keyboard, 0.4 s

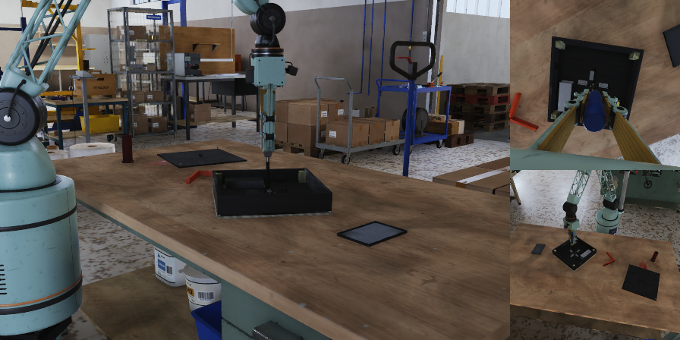R 37 241 1441, 1 100 1, 13 1 -99, 31. Base. Camera 419, 0 22 98, 100 0 0

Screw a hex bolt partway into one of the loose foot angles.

> a1 f17 w1 x10
